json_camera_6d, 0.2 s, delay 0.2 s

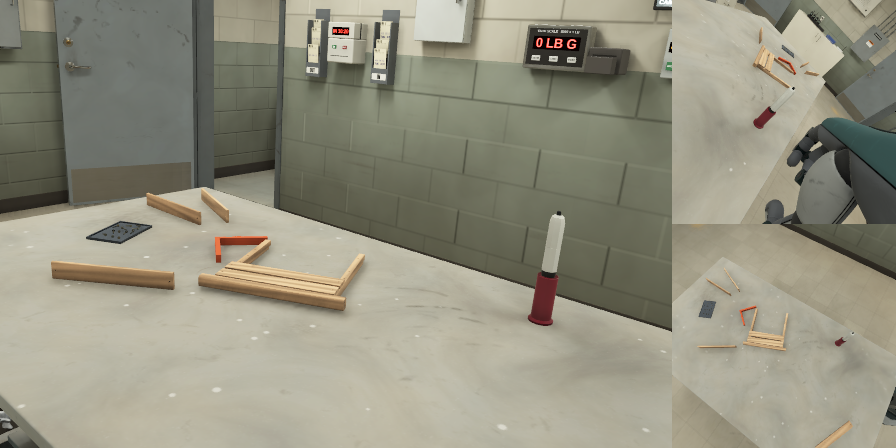R 732 -16 933, -5 95 29, -80 -22 56, 27, tips 16 18 107, 16 76 107, 6 44 74. Base. Camera 501, 6 -95 -29
{"arm": {"position": [0.732, -0.016, 0.933], "rotation": [-0.596, 0.204, -0.777, -0.801, -0.216, 0.558], "gripper": 0.027, "thumb": [0.016, 0.018, 0.107], "index": [0.016, 0.076, 0.107], "middle": [0.006, 0.044, 0.074]}, "base": [0.000, 0.000, 0.000]}

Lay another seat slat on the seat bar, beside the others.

{"arm": {"position": [0.733, -0.016, 0.933], "rotation": [-0.595, 0.203, -0.778, -0.802, -0.216, 0.557], "gripper": 0.028, "thumb": [0.016, 0.018, 0.107], "index": [0.016, 0.076, 0.107], "middle": [0.006, 0.043, 0.074]}, "base": [-0.098, -0.001, 0.009]}
